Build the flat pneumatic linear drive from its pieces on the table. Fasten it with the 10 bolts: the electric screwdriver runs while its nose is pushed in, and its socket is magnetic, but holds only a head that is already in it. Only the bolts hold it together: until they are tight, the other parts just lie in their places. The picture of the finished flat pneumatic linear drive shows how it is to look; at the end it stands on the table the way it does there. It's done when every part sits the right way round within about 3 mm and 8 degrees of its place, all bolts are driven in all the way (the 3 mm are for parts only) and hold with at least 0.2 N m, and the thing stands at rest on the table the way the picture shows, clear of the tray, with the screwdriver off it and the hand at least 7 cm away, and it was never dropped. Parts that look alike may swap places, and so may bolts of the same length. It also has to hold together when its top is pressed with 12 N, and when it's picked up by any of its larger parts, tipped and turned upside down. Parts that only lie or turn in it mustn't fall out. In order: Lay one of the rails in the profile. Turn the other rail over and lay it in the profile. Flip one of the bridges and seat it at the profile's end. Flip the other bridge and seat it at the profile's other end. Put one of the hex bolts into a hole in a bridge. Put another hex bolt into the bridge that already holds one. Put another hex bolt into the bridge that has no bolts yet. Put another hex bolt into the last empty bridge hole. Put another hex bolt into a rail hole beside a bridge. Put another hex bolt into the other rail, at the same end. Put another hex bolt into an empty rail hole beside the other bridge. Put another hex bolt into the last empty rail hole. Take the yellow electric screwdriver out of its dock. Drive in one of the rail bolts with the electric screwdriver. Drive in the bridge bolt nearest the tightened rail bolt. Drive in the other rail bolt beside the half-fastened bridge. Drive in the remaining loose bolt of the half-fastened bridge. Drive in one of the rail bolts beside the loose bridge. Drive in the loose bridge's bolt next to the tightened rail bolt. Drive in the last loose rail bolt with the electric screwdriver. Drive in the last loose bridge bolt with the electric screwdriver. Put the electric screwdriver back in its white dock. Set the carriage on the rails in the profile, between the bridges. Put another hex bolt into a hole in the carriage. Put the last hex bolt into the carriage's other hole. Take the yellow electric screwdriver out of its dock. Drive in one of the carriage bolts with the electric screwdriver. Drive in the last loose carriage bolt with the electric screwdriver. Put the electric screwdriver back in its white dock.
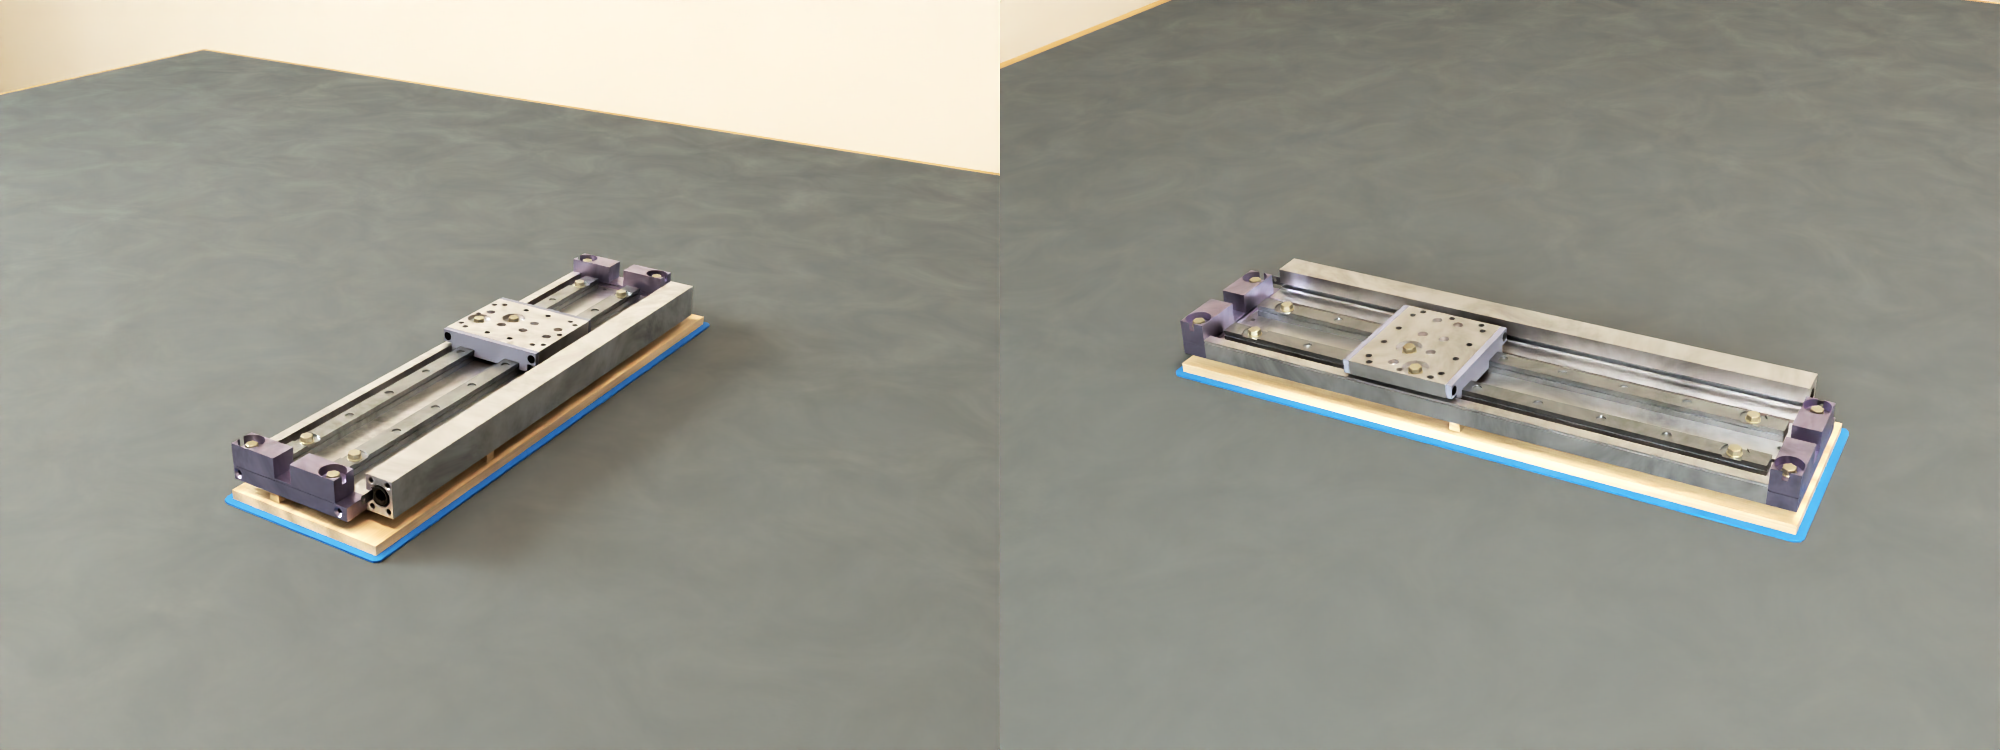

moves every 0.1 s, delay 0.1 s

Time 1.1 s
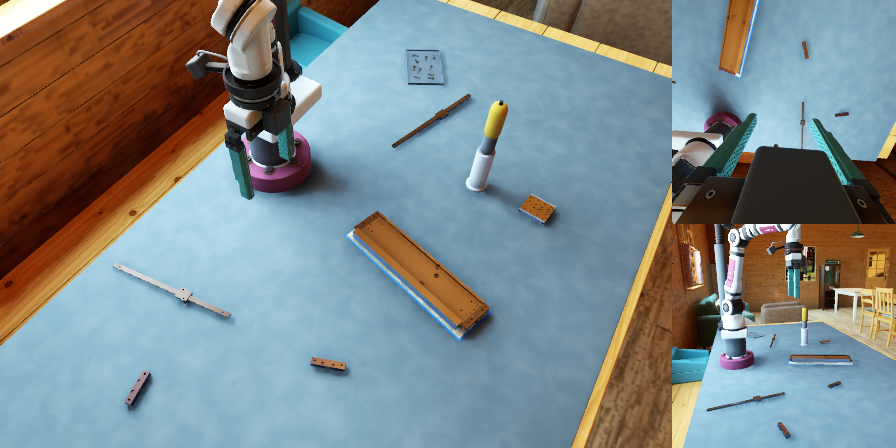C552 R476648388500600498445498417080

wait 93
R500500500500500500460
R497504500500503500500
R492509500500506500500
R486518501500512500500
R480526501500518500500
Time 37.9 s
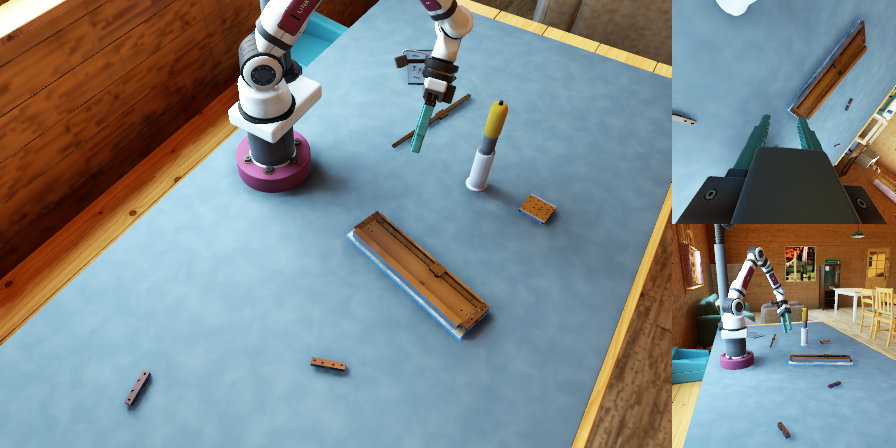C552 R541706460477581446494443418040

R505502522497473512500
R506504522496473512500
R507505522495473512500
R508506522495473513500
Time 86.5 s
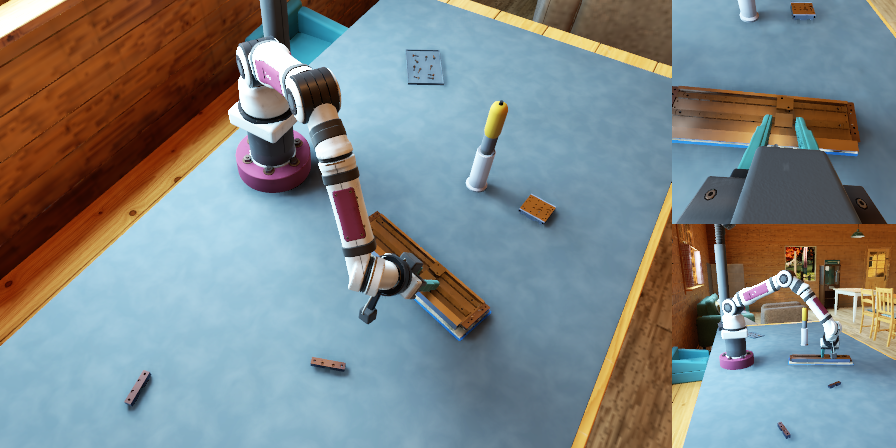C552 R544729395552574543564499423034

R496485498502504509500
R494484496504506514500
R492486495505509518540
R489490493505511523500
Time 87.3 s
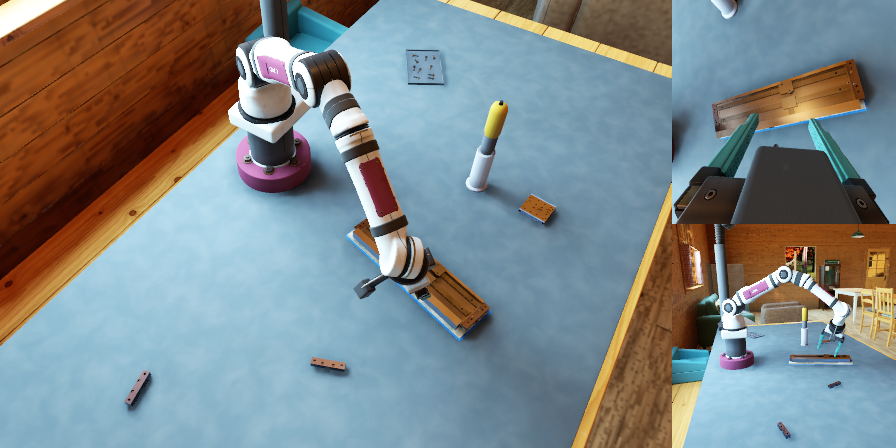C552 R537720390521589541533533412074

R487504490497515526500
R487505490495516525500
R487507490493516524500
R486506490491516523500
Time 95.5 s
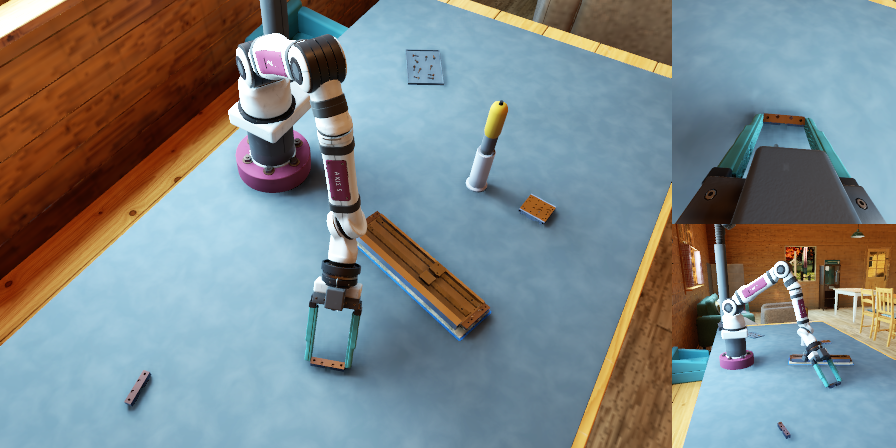C552 R497734353485570430402499520061

R501485501498504504500
R502482503497508508500
R501482506496512512500
R501485508496516515500
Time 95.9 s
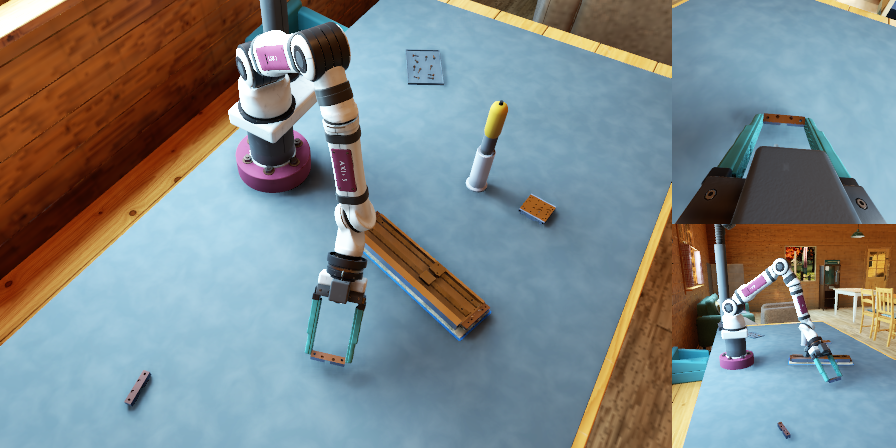C552 R498728353478567429403495526061

R501490510498520517500
R501494513503522517500
R502496516508522516500
R503497517513522512500
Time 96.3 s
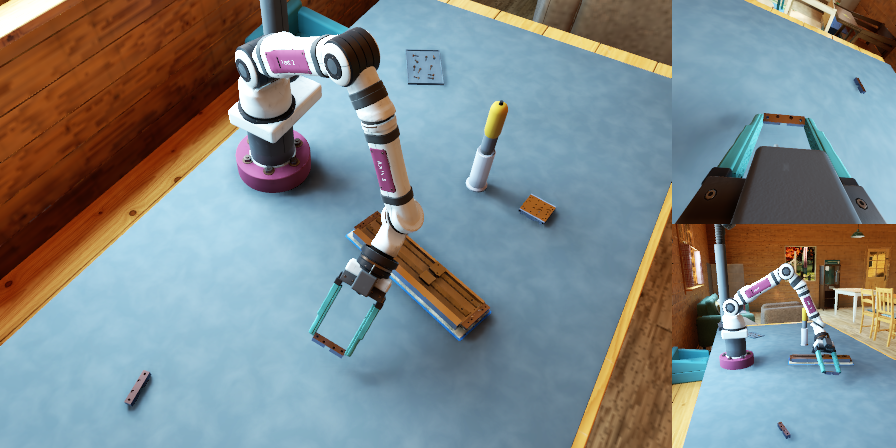C552 R498723357445557439417474550061

R504498516517522508500
R505499516520520503500
R505500516522518499500
R506500515523516495500
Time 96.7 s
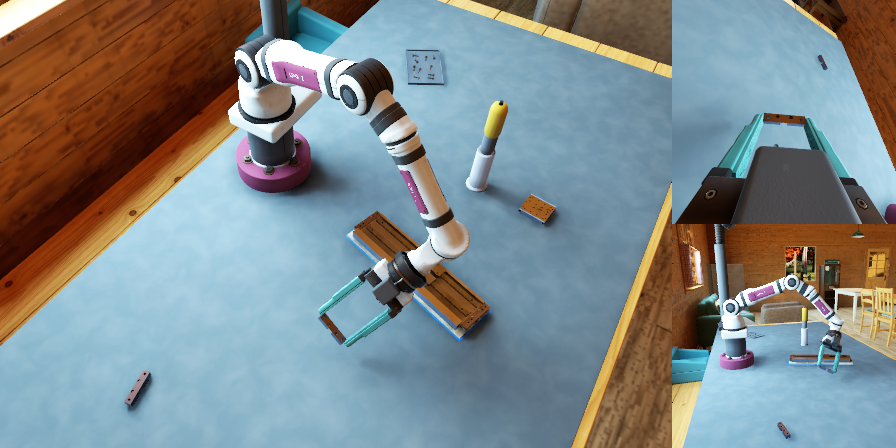C552 R500722365424559474440452564061

R507501514524515492500
R507501513524513488500
R507500513523511485500
R508500512521509482500
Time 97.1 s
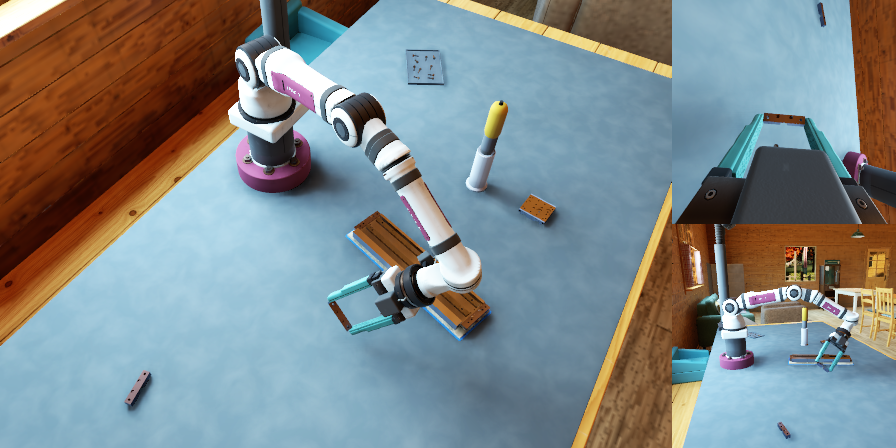C552 R504722371430570512447437556061

R508501512520507480500
R508501511518506478500
R508501510517505476500
R509501509515504475500
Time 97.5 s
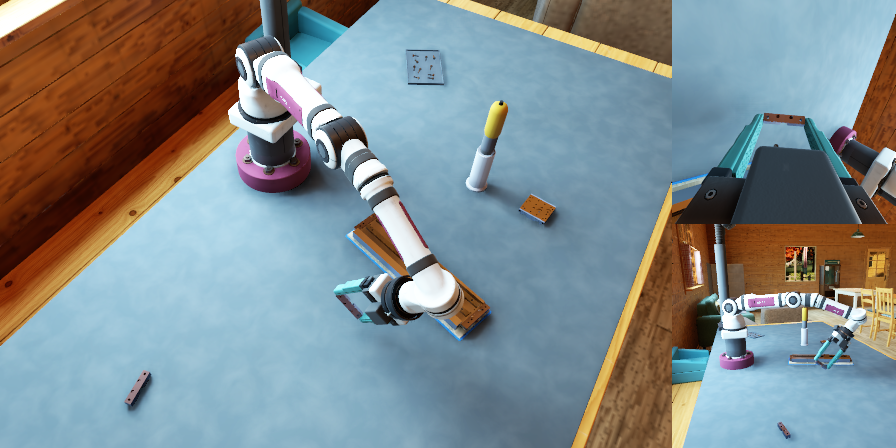C552 R508722376454579541434439544061

R509501508513503474500
R509500508511502473500
R508500507509501472500
R508502507507500472500
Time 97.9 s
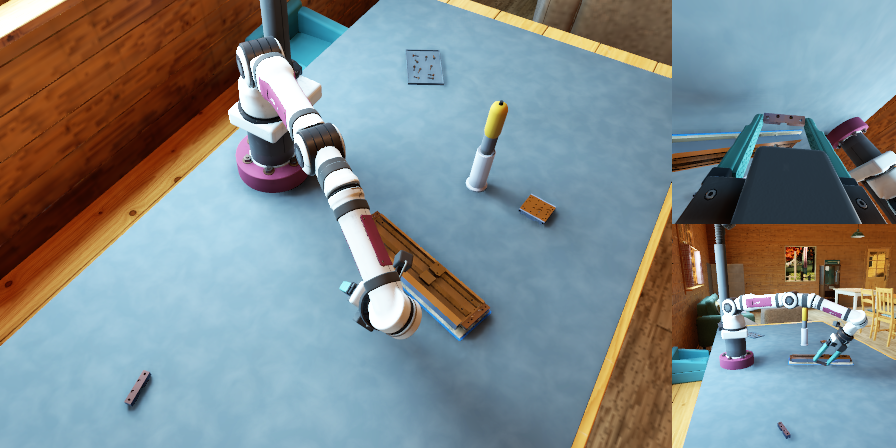C552 R512722380487580558416460536061

R507504506505500474500
R506509505504501479500
R504514503503501485500
R502518502501500491500
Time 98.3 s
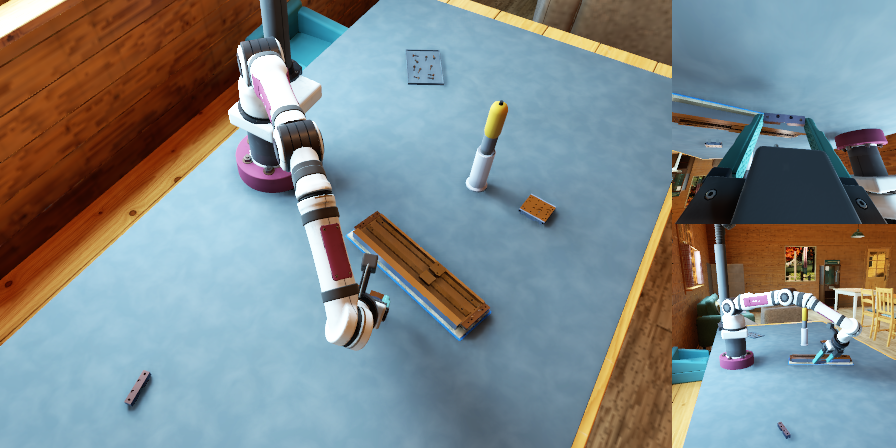C552 R516724383516574565407490534061

R500520501500500496500
R500518500500500499500
R500513499
R500507500
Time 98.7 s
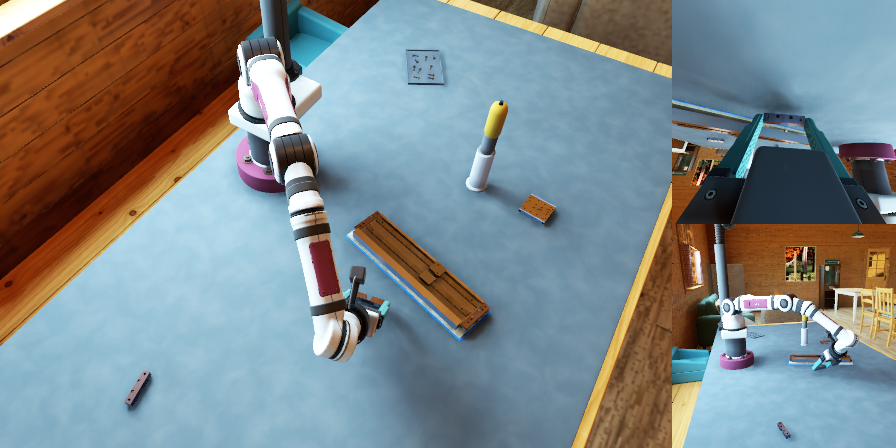C552 R516733383522571566406498534061

R501504500
hold
hold
hold
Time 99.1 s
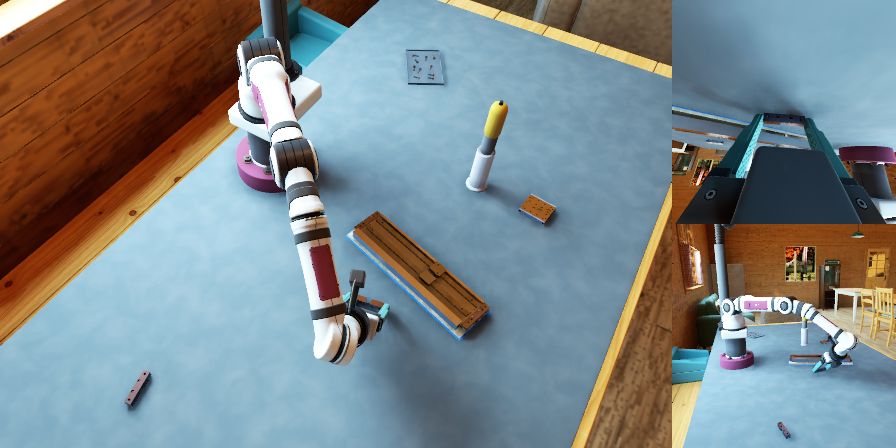C552 R516734383522571566406498534061

hold
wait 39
R500502500500500500515
R500502500500500500512
hold
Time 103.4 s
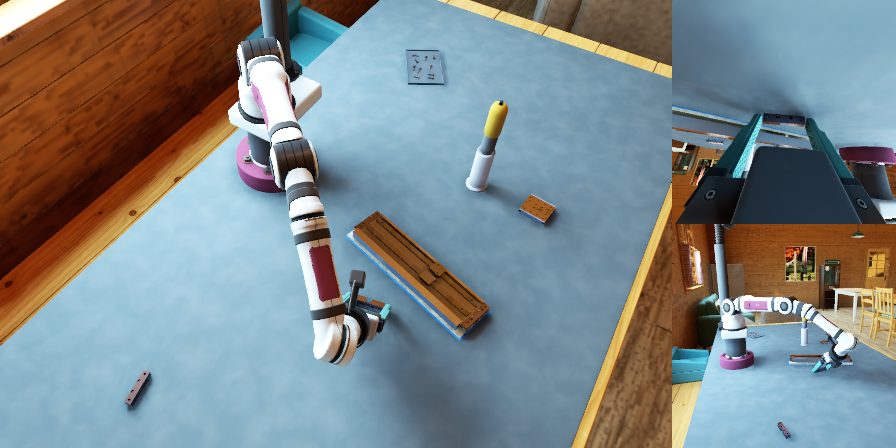C552 R516734383523571566406498534072

hold
R500499500
R500495500
R500491500499500501500
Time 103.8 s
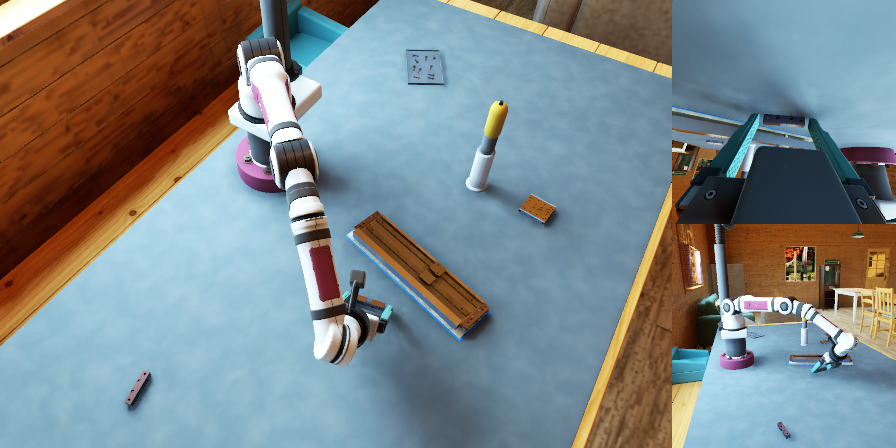C552 R516734383523571566406498534073

R500486500498500501500
R500484500496500502500
R500485501492500503500
R501488501489500504505
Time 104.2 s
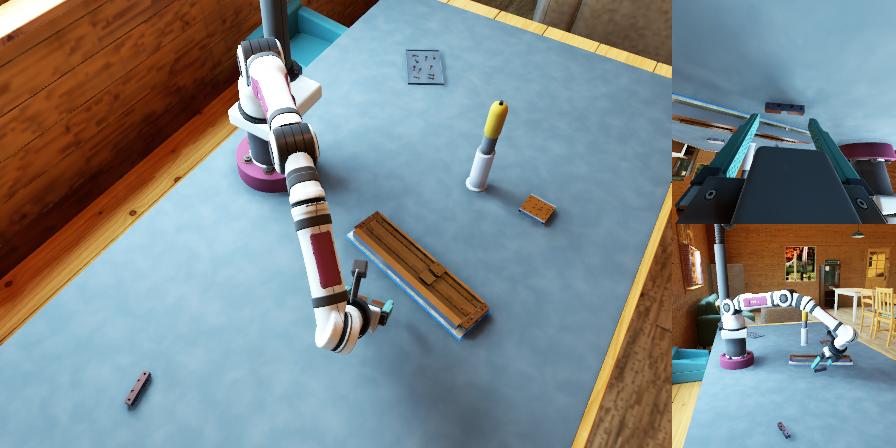C552 R516728383521575563406498535073

R501493501485500506500
R500497500483500507500
R500499500483499507500
R499500500483499507497
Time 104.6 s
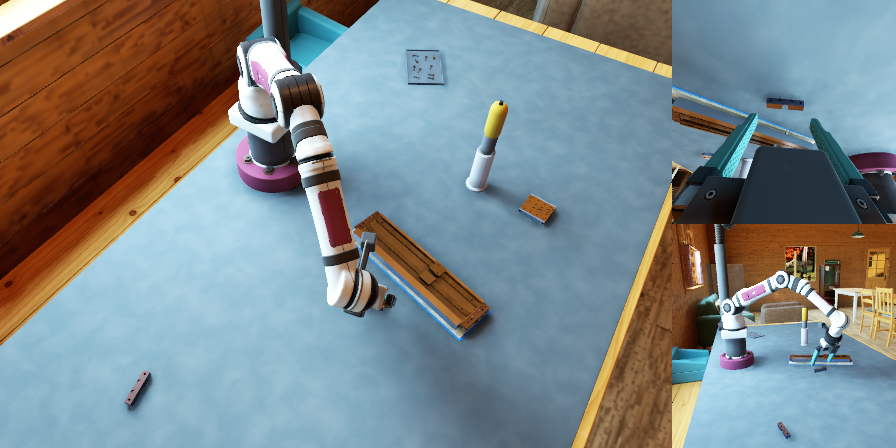C552 R517726384515588544406498535078

R499500500482500507500
R499500500482500507500
R500499499482500507500
R500498499482500507500
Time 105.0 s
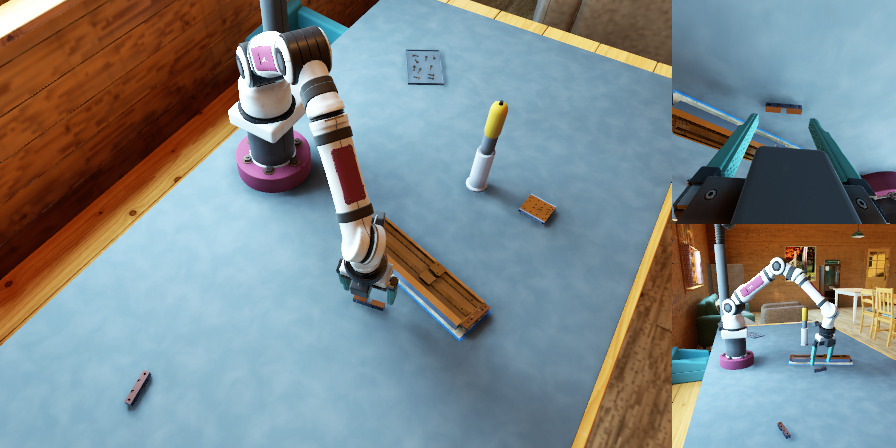C552 R516726384505598520407498536075

R500498500482499507500
R500499501482499507500
R500499500482500507500
R500498500483500507500
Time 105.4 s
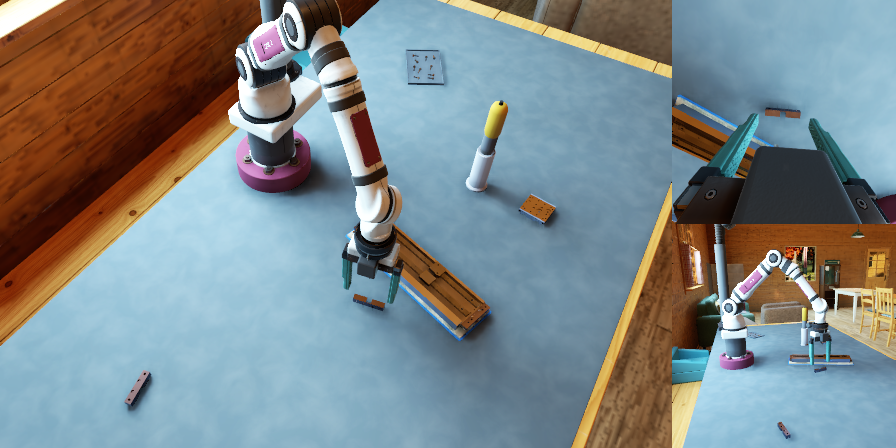C552 R516726384496600493407498536075

R501498500483500507500
R501499501482500507500
R501499501482501507500
R500499501482501506500
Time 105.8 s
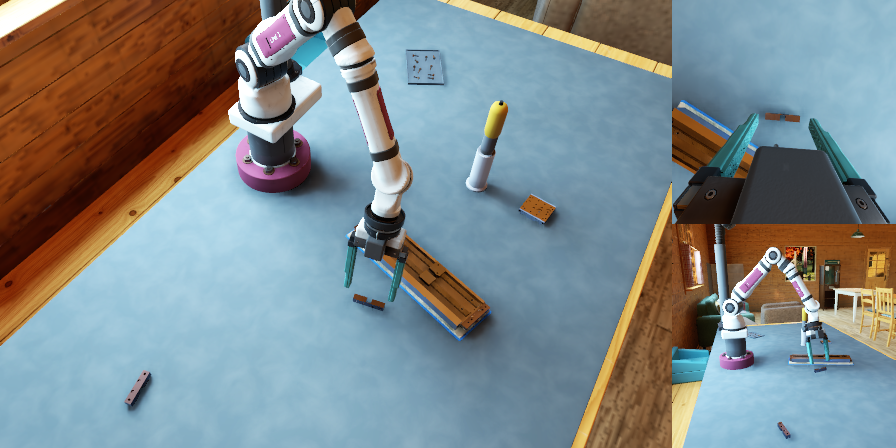C552 R516725384486594468407498536075

R500501500483500506500
R501502499484500506500
R501504500486500505500
R501506500490500503500
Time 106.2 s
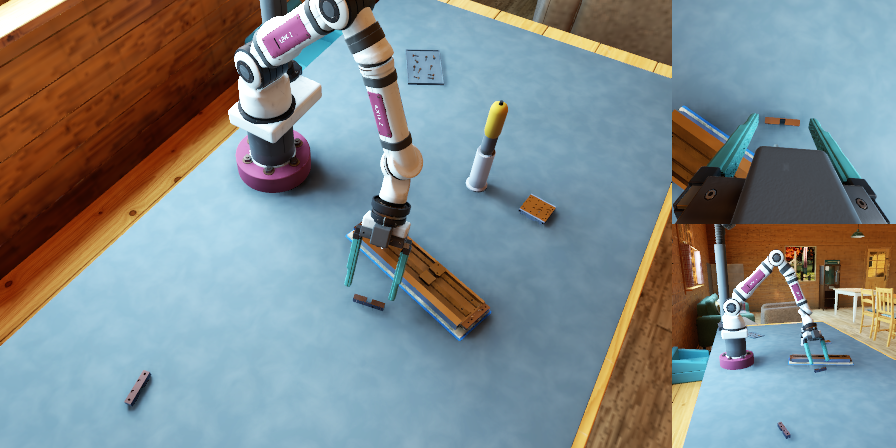C552 R517726385478581446407499536075

R501507500494500502500
R501507500497500501500
hold
hold
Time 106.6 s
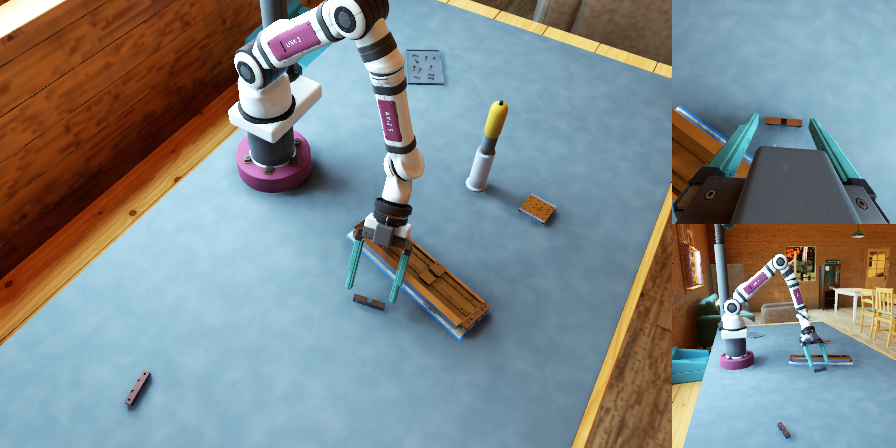C552 R517729385476577441407499536075

hold
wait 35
R499503499
R499506499
R499509499500499500500
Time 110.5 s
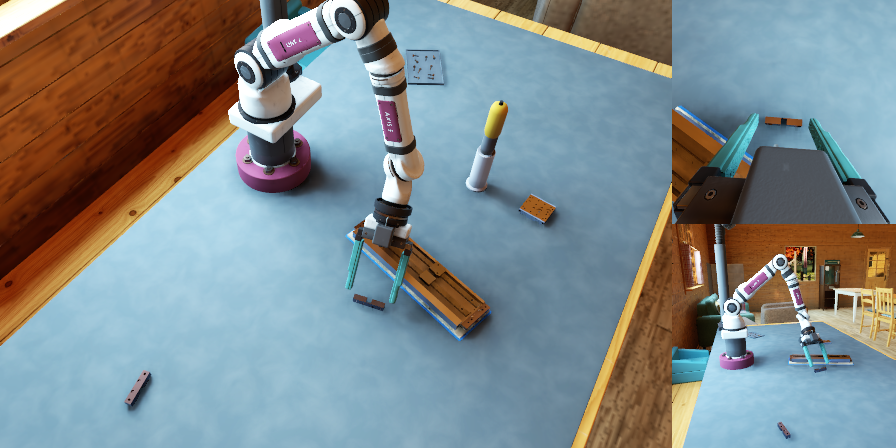C552 R517729384476577441407499536075

R500512500
R500511500500499500500
R500507500500499500460
R500503500500500500460
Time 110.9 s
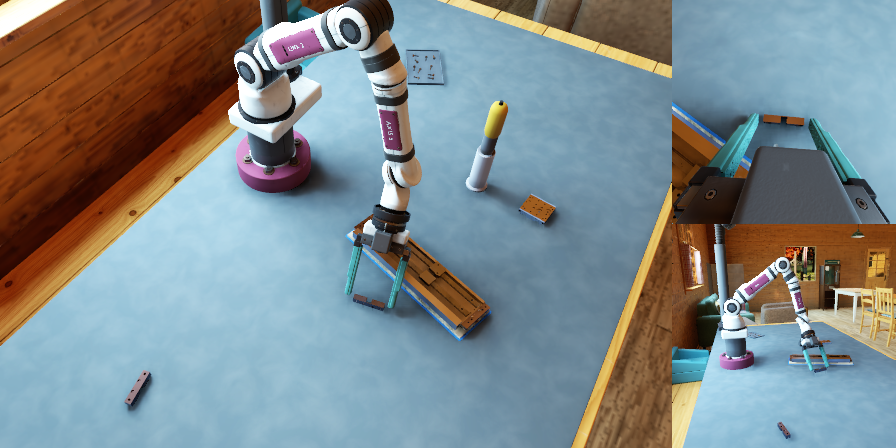C552 R517734384477577441407499535075

R500502501500500500460
R500501500500500500490
R500501500500500500490
R500501500500500500490
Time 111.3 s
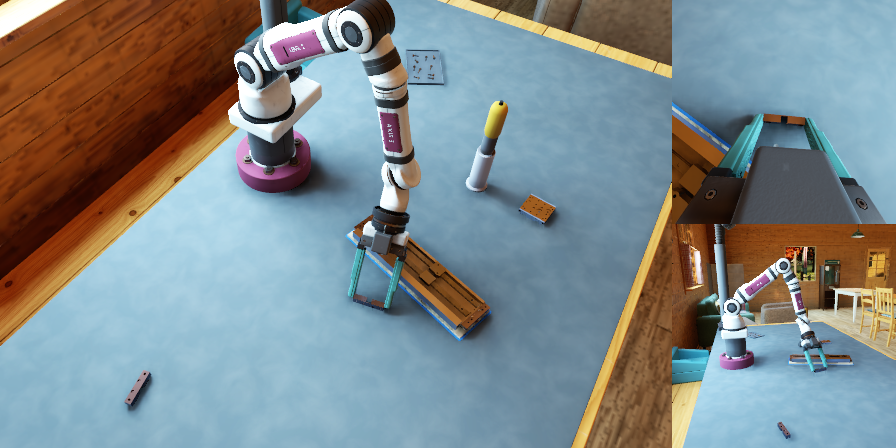C552 R517734384477577440406499535061

hold
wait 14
R500497500
R500492501501500500500
R501486503503499500500
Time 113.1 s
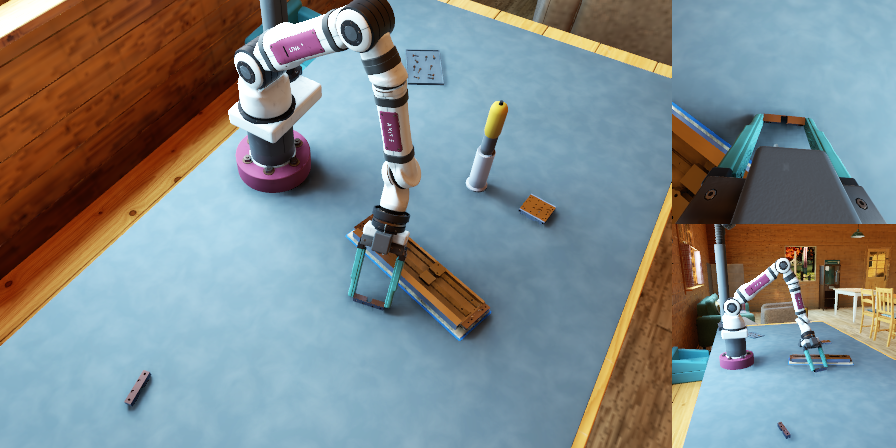C552 R517733384477577440406499535061

R503481507505498500500
R505478515510497500500
R509478523516495501500
R513484531522492501500
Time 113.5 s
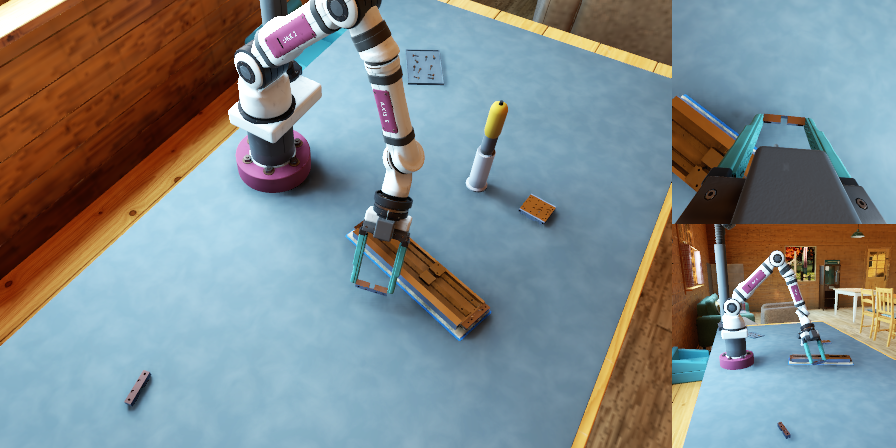C552 R519724390479585451405494530061

R517491536527491501500
R519495540529490501500
R520497542530489500500
R519499543531489500500
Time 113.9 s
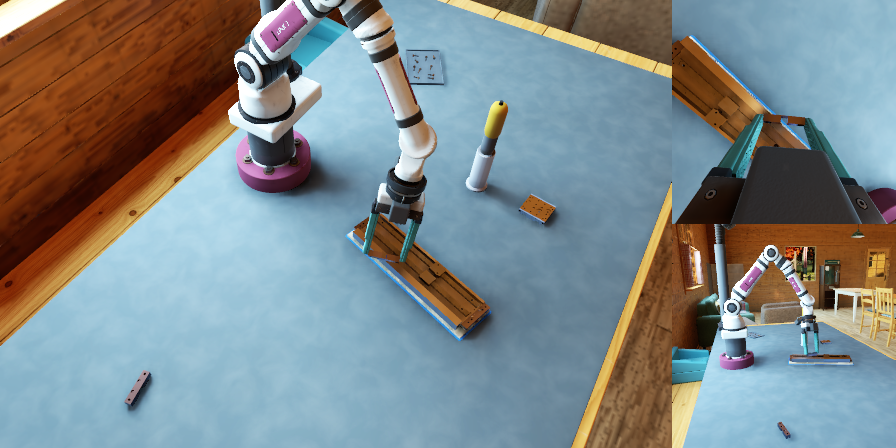C552 R526721407482597483402484512061

R519499543531490500500
R519500543531490500500
R517502543531489499500
R517504543531489499500
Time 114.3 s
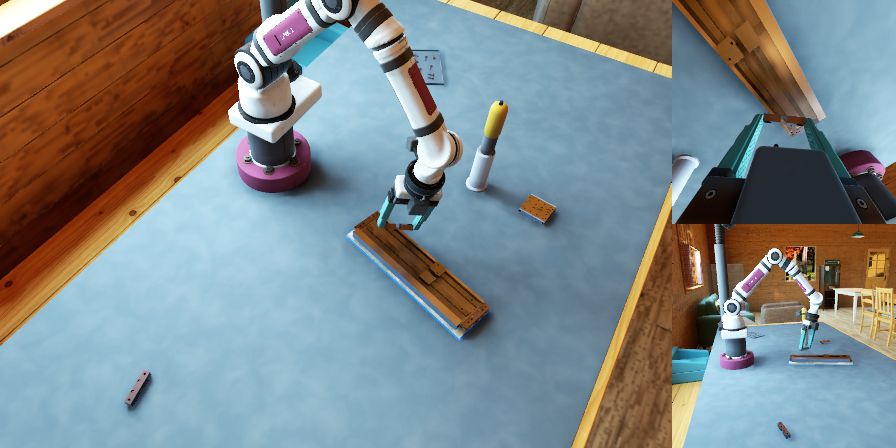C552 R533721424480596522402483489061

R517505543530490500500
R516507542530490501500
R516510540529490500500
R514513535525492500500
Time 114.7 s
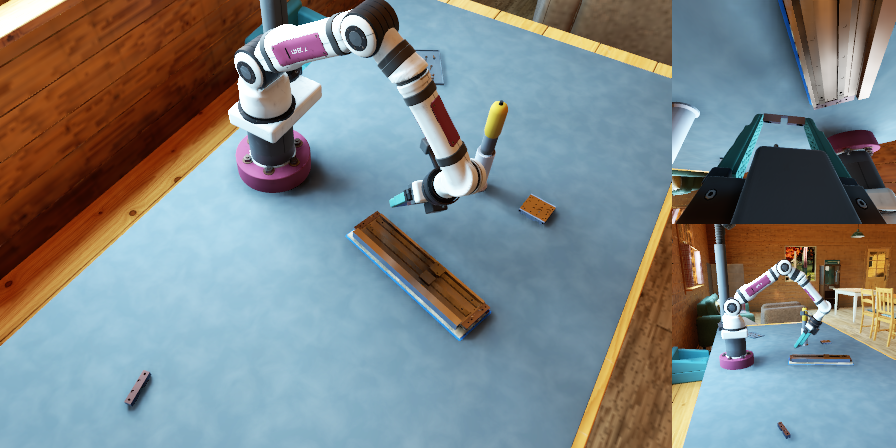C552 R540723441473579556406490468061

R511516529520494500500
R507518519514496500500
R503519511508498500500
R501516505
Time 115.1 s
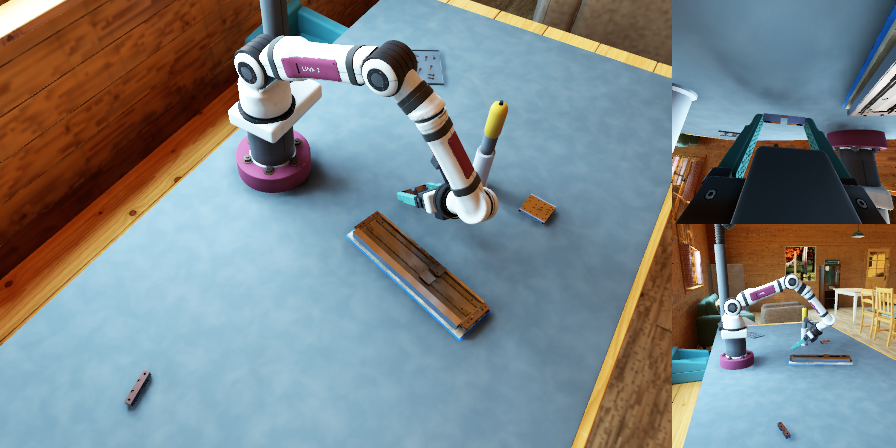C552 R543729450468565569408497460061

R500511501
R500506499
R500504499
hold
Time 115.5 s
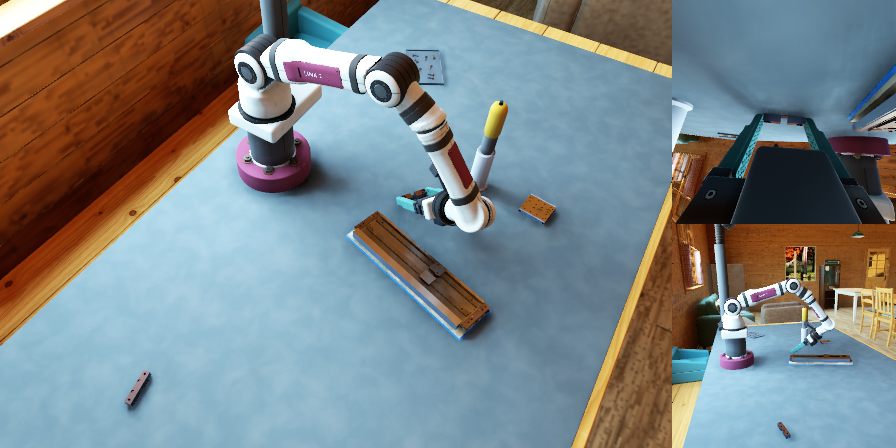C552 R543734450469565569408498460061

hold
R500501500500500500500
hold
hold
hold
